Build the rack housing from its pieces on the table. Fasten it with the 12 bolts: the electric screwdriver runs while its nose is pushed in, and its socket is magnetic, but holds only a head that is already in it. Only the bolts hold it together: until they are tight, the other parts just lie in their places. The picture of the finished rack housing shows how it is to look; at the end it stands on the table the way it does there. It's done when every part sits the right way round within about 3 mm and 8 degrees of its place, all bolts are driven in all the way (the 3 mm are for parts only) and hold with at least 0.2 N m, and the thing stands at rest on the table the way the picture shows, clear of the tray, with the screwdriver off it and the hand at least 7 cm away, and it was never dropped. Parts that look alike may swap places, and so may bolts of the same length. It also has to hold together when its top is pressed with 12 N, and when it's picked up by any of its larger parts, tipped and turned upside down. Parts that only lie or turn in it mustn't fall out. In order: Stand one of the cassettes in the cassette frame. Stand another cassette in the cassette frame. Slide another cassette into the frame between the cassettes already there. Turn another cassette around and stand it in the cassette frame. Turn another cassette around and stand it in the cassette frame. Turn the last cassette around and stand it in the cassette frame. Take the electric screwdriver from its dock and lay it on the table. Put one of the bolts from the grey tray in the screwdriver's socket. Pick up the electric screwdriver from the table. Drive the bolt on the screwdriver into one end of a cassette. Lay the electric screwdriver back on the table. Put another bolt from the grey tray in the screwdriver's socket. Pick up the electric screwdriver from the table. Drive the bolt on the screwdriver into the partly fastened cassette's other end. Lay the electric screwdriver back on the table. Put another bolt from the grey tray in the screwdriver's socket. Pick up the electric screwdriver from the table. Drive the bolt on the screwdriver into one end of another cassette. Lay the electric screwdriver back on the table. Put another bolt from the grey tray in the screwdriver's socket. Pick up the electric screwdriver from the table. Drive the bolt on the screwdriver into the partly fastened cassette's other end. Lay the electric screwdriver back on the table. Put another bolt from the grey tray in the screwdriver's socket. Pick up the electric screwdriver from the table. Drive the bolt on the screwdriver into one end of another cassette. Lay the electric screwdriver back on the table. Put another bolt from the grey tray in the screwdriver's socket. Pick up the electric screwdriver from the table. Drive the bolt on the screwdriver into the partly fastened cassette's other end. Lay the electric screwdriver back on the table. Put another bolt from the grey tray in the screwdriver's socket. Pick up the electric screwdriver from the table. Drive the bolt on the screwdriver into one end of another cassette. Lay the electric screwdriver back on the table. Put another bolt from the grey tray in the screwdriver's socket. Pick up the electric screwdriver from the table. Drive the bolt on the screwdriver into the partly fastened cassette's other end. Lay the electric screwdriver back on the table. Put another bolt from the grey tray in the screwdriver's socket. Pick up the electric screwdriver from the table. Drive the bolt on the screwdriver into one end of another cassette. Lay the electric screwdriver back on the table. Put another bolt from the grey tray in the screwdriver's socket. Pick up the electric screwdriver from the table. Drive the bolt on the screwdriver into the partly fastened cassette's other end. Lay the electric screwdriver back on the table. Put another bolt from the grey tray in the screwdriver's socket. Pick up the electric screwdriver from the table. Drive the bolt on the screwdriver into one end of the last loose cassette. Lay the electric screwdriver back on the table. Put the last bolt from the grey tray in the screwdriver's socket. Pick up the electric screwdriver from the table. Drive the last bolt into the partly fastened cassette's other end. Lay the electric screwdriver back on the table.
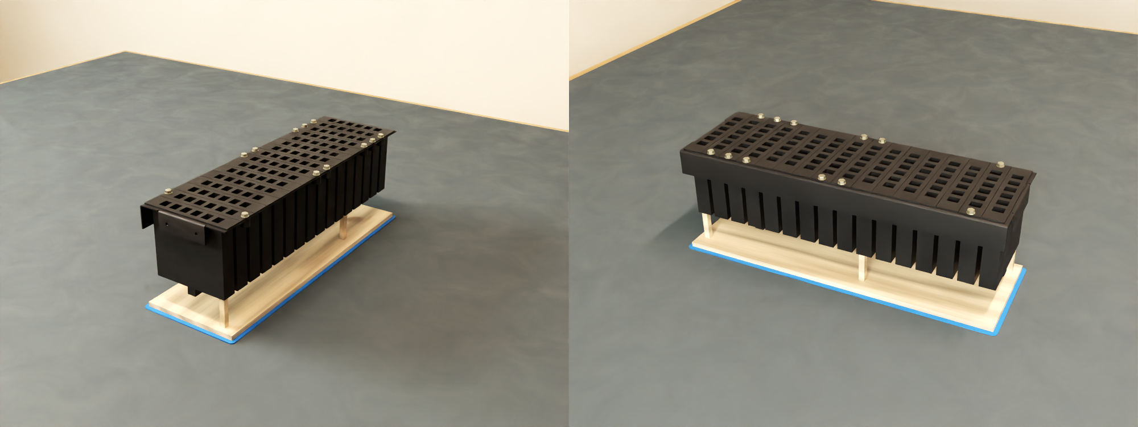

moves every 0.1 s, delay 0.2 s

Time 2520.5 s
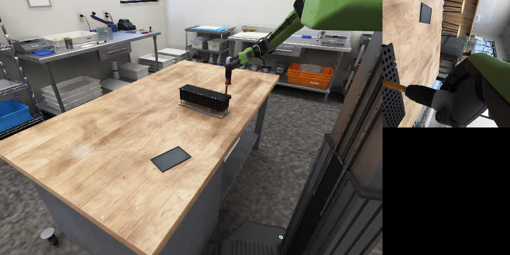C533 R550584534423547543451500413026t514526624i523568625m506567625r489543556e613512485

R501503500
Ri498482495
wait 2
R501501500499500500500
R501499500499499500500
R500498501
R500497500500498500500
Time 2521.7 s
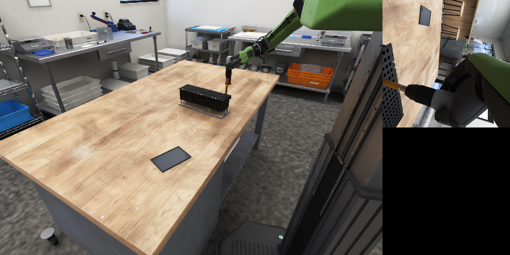C533 R550583534422547541454500411026t515526624i523569626m506567625r490543556e613511486

R499493499500497500500t505536485
R500492498500497500500
R500492498500497500500t503535485i498480494
R500492500500497500500t502534485
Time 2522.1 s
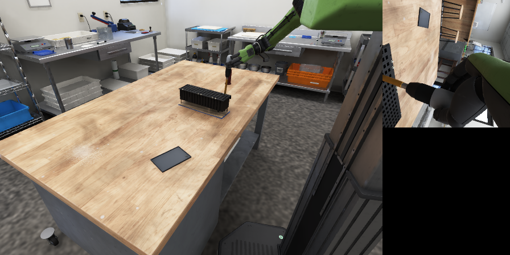C533 R550581534420547539456500410026t518527624i523570626m506567625r490543556e612509487

R499492500500497500500
R499492499500497500500
R499495499500498500500
R500498499t501534485
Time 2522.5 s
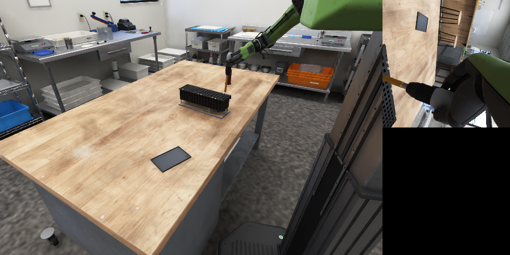C533 R550578534419547535461499408026t518527624i523570626m506567625r490543556e612507488

hold
hold
hold
Rt500534486
R500499499
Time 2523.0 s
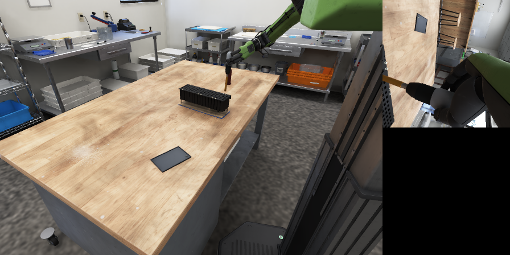C533 R550577534418547534461499408026t517528624i523570626m506567625r490543556e612506488

hold
hold
hold
Rt500534485
hold
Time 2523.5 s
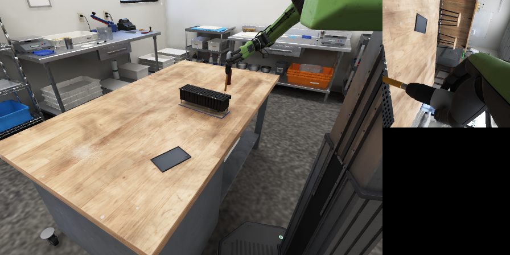C533 R550577534418547534462499408026t517527624i523570626m506567625r490543556e611506488

hold
hold
hold
hold
hold
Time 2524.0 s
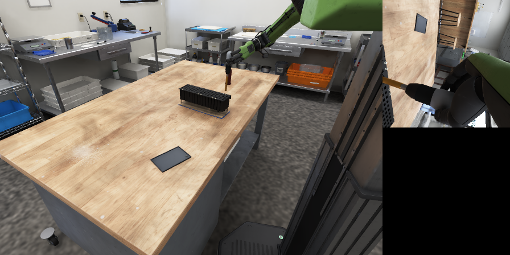C533 R550577534418547534462499408026t516527624i523570626m506567625r490543556e611506488

Rt500534485
Rm500486494
hold
hold
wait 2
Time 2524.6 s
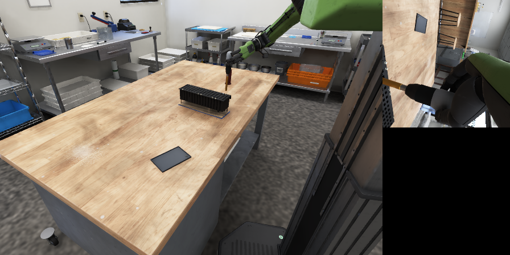C533 R550577534418547534462499408026t515527624i523569626m506567625r489543556e612506488

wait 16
R500498499t500532487i499482495m500487495
R500493499497498500500t499529489i499484495m500489496
R501488498493498499500t499527490i499485496m500490496
R505491494487500497500t499525492i498487497m499491497
R510497489481502494500t500524492i498488497
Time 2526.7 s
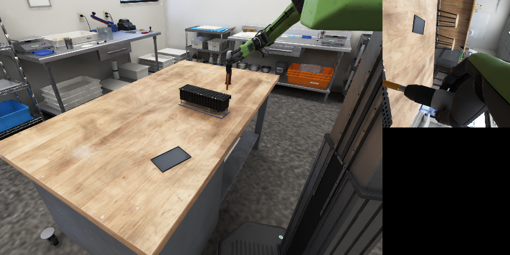C533 R550575533418548531463497407026t514526624i524568625m507567625r489543556e611506489

R511503487479505491500t500523492i498489497m499492497
R509506487479506490500t501523493i498490497
R507508488480508489500
R505510488481509488500t501522493
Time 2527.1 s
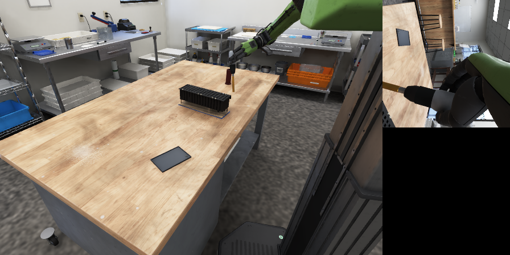C533 R554576529425563519457476413027t513526624i524568626m506567626r489543556e611504489

R503511489482509487500m500493497
R502511490483510487500i499490498
R502512492483512487500t502522494
R500512492484513487500
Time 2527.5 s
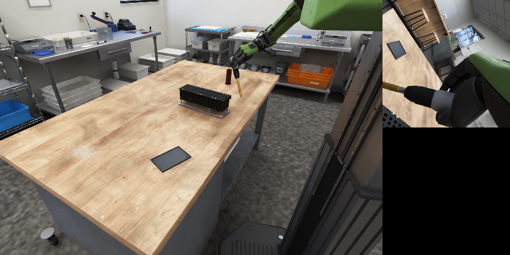C533 R556581523440579508441462429027t513526624i523568625m506567625r490543556e613504489

R499513492485513487500
R498512493486514487500
R498512493486515488500
R498512493486516488500t503522493
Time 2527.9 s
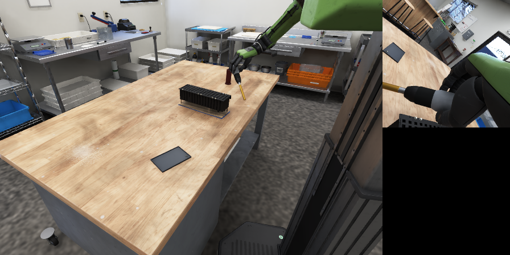C533 R557587520457590498421461452027t513526624i524568626m507567625r490543556e614503489

R499512493487517488500
R499512493487517489500
R499511492487517490500
R498511492487518490500
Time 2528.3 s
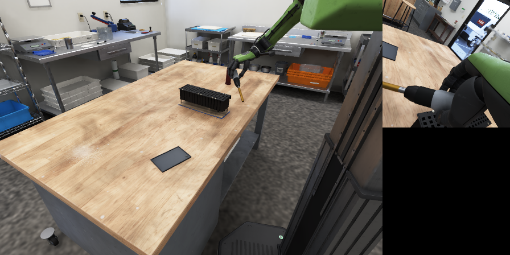C533 R556593516472595488407470480027t513526624i524568626m507567625r490543556e615502489

R498510492488518490500
R498509492488518490500
R498509493489519491500t503521493
R498508494489520492500
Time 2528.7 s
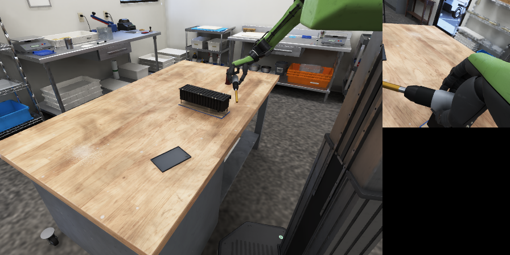C533 R556598512481595476402483511027t513526624i524568626m507567625r490543556e616501488

R497508495490521493500
R496507497491521493500t503521494
R493505500493522494500
R490503505495522496500
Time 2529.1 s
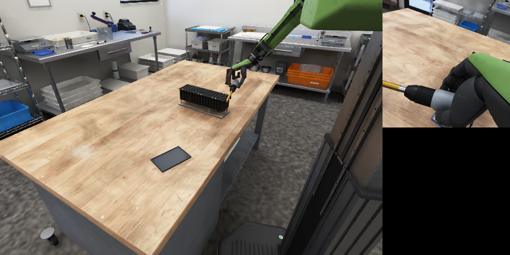C533 R555602510483593466409499542027t514526624i524569626m507567625r490543556e617501488

R484500515498523498500t503522494
R479495524502522500500
R476490532505519502500
R476489534507517503500
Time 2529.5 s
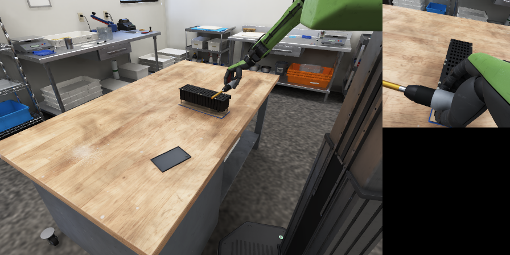C533 R549603514476592468428506570027t514526624i524569626m507567625r490543556e617501488

R486499524505516504500
R497511511502515504500
R501515502500512504500i498488497
R500512499500508503500
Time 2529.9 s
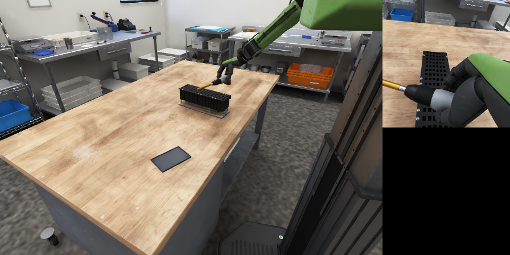C533 R542601526466592481448498586027t514526624i524569626m507567625r490543556e615504488

R499507499500504501500
hold
hold
hold
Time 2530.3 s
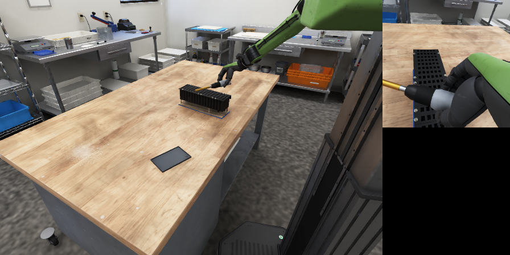C533 R542606527462591485458497591027t514526624i523569626m507567625r490543556e616513483

hold
R499499499 B500500503
R495498497500499501500 B500500512
R488497493501498502500 B500500526
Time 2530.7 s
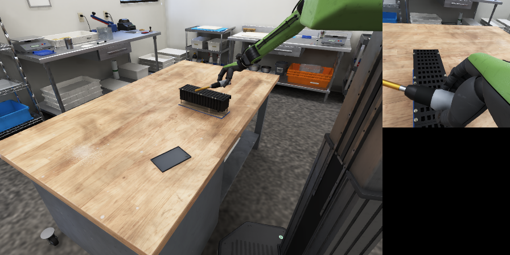C533 R542606527462591485457497590027t514526624i523569626m507567625r490543556e616513483

R480496488502497502500 B500500539
R476495484503496502500t504521494 B500500551
R477495482503495503500 B500500560
R480496483502496503500 B500500568
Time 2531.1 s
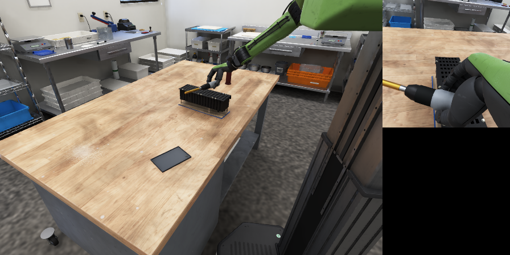C533 R523605518462591482447494585027t515526624i523569626m507567625r490543556e608515483

R485498485502497503500 B500500572
R489498488 B500500576
R494499492501499501500 B500500576
R496499495 B500500574
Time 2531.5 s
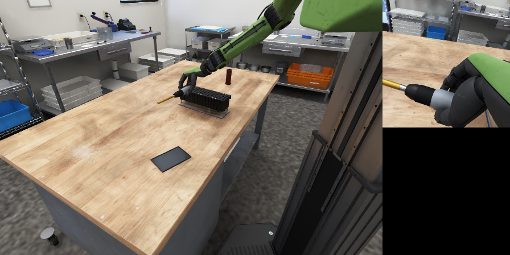C533 R487604493464590475427489568027t515526624i523569626m507567625r490543556e585519482

R500499500 B500500568
R504499506499501500500 B500500561
R506499512499502499500t502521494 B500500552
R508500516499502498500i499488497 B500500541
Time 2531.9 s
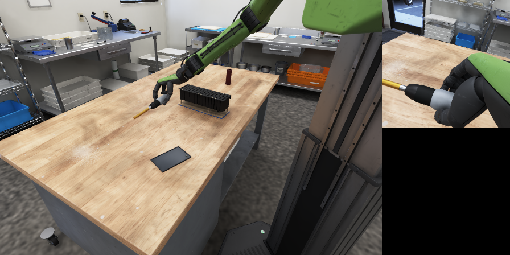C533 R462604466470590468414489550027t515526624i523569626m507567625r490543556e560521477

R509501521499503497500 B500500529
R510502524499504497500 B500500515
R511502526499504497500t503521493
R511503525499504497500
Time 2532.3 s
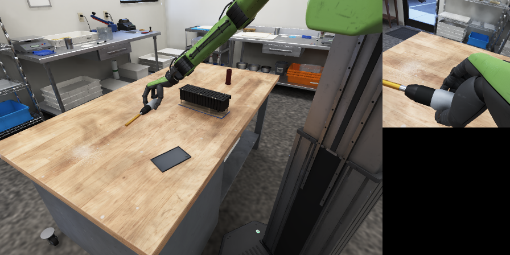C533 R455604459476590465410493544027t515526624i523569626m507567625r490543556e546517474

R507501517499503498500
R504501508500502499500
R501500503
hold
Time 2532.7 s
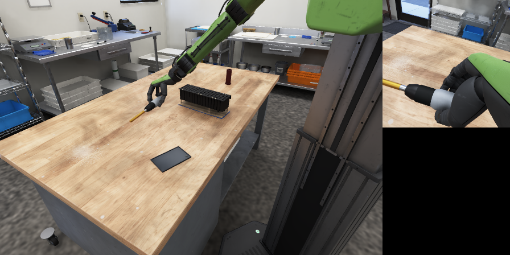C533 R459605468477591465412497548027t515526624i523569626m507567625r490543556e545513476

hold
hold
hold
R500499499t502521494
